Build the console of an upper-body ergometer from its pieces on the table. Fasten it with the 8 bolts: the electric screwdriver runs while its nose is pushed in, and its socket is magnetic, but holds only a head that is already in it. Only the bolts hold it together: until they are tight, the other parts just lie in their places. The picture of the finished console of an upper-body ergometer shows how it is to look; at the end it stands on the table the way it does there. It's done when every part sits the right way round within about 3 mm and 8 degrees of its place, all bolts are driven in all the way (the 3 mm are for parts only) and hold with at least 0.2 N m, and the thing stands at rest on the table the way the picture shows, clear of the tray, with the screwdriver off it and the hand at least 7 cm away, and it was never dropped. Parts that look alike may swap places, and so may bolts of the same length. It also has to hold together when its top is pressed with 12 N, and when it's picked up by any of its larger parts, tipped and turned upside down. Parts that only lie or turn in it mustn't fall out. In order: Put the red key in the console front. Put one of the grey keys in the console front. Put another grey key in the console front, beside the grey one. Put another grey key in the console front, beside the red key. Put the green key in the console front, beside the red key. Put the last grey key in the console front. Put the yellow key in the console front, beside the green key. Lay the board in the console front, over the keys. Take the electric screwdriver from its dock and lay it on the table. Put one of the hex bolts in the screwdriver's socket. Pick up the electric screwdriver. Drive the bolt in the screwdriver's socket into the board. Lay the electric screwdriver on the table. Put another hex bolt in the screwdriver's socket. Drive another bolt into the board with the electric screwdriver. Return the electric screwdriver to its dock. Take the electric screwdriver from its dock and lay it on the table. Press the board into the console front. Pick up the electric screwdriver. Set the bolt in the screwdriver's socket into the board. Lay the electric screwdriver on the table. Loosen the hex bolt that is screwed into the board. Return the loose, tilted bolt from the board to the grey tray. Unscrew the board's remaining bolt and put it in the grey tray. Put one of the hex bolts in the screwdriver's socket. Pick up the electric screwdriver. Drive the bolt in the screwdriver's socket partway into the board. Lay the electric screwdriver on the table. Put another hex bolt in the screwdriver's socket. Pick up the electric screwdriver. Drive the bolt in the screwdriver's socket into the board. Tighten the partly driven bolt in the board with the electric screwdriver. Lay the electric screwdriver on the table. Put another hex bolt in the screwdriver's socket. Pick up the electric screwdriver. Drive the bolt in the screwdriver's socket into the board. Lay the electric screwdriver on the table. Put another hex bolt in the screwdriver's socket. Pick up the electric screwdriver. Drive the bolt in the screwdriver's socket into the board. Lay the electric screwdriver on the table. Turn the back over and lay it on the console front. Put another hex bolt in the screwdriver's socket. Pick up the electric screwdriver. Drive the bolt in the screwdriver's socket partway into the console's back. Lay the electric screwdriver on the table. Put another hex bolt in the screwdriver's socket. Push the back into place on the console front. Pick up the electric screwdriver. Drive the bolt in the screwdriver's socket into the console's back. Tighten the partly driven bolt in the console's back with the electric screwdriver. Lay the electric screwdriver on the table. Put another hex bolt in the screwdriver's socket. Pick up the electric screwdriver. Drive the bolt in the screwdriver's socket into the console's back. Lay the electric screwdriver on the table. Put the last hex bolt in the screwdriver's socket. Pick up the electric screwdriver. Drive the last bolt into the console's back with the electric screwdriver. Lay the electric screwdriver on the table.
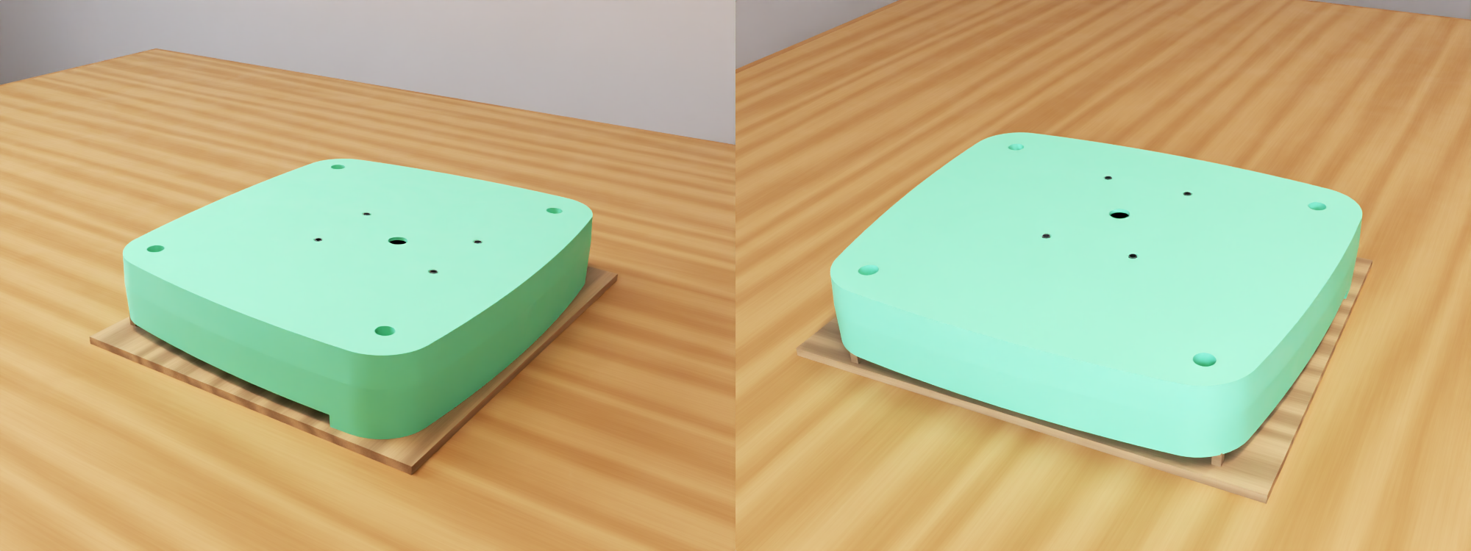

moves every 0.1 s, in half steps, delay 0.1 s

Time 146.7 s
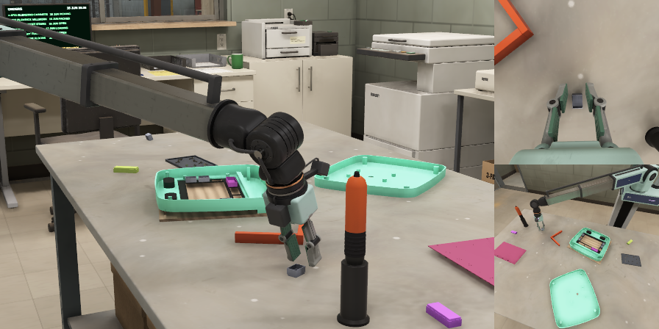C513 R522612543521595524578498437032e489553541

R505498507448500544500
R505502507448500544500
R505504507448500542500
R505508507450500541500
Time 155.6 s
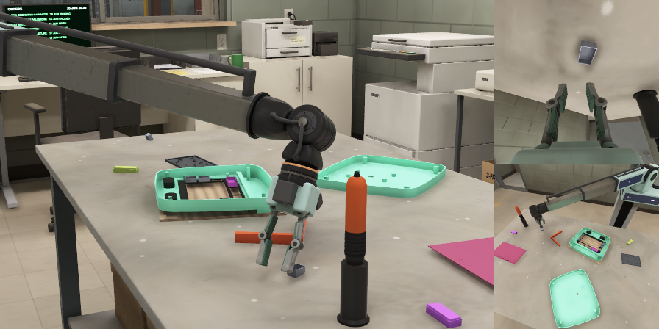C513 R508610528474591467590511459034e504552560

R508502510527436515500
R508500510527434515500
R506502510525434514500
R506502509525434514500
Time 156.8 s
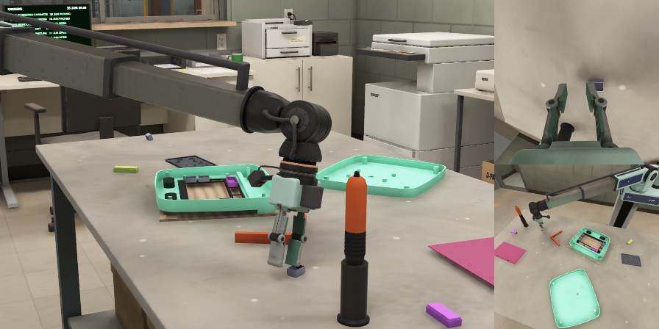C513 R512610531484597483562523575034e501549556

R509500507519430505500
R507500508519430503500
R507500508517430504500
R507500506516430502500
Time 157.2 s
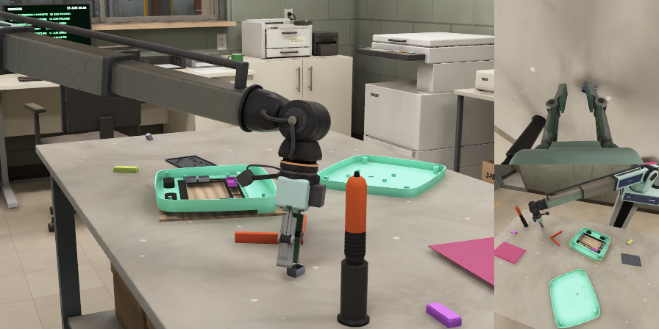C513 R514610532488599488524515596034e500548555

R507500508516430502500
R507500508515430500500
R507500508515430500500
R507500508513428499500
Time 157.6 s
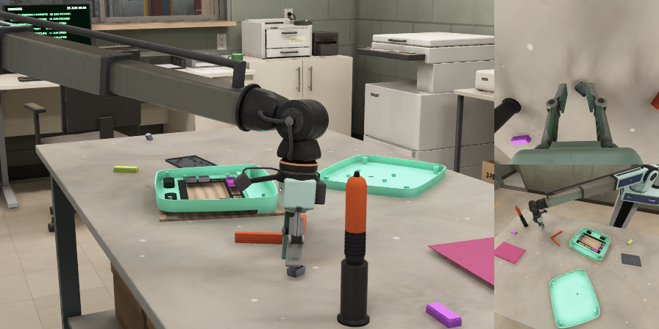C513 R515610533491599493483506598034e499548554

R507500508512428497500
R507500508512428497500
R506500510512430497500
R506504509509436496500
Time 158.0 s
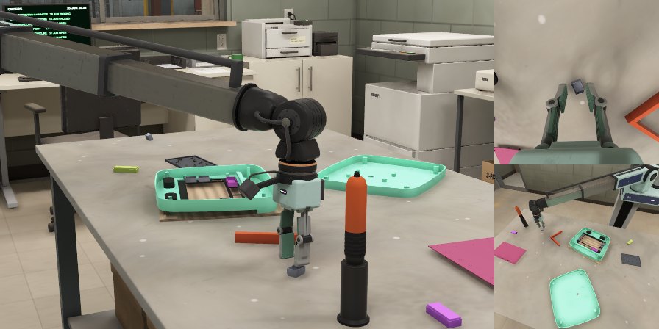C513 R517610535495600497443500582034e498548552

R505510507507450497500
R503518503506468498500
R504526500504484499500
R502526499
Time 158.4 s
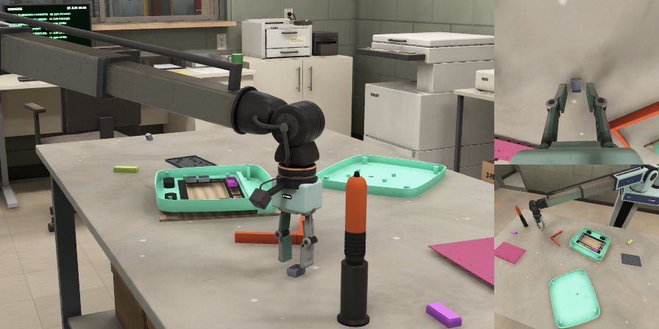C513 R518611536497600500423498564034e498549551

hold
R500508500500500500482
hold
hold
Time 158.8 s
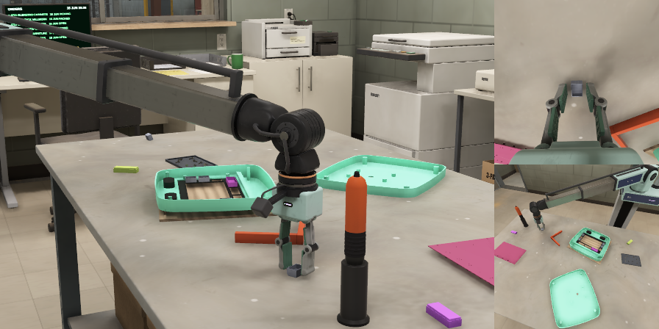C513 R519615536498600500421498562034e498552551

R500500500
hold
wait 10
R500496500
R500480500
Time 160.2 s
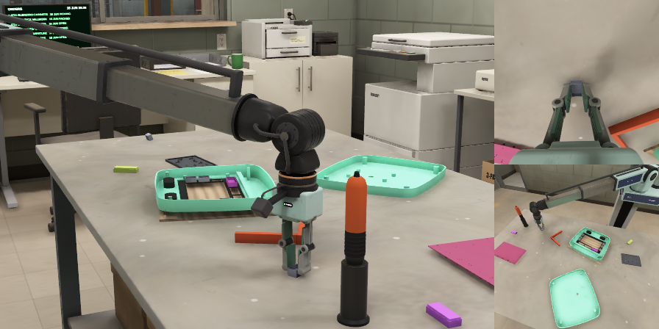C513 R519615536498600500421498562019e498552551

R501458502
R501432502
R498418511500502500500
R488430541502506499500
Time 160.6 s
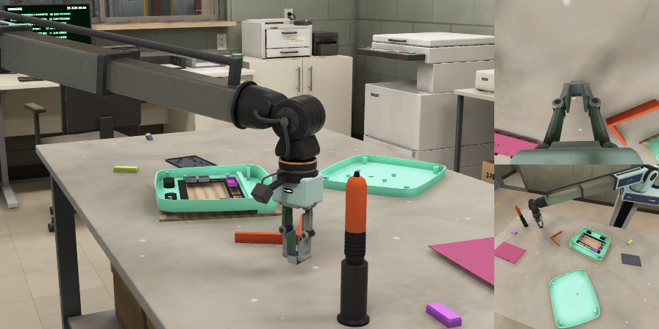C513 R519607536498600500421498562019e498546551

R476456576502510499500
R468478605504514499500
R465492619504518499500
R466498623506518500500
